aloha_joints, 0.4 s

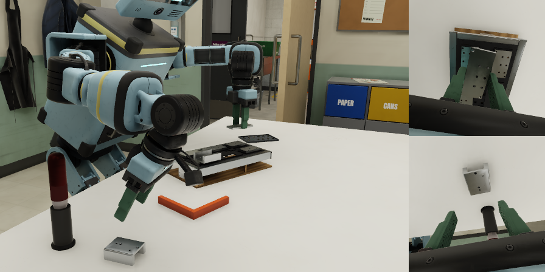R joints 118 59 -96 50 -92 110 -14, 470 -602 109, -46 -2 -89, 8 -100 -2, 69. L joints 124 19 -93 98 -86 88 133, 482 37 141, -1 1 -100, 81 -59 -1, 36. Torso joints 366. Base. Camera 851 -1163 422, -37 89 -25, 92 39 2
[2.166, 0.329, -1.624, 1.711, -1.502, 1.542, 2.323, 0.33, 2.055, 1.024, -1.671, 0.877, -1.598, 1.922, -0.250, 0.63, 0.366, 0.000, 0.000, 0.000]

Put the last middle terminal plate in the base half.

[2.129, 0.077, -1.633, 1.502, -1.530, 1.520, 2.465, 0.00, 1.999, 1.008, -1.695, 0.823, -1.590, 1.862, -0.262, 0.63, 0.368, 0.000, 0.000, 0.000]
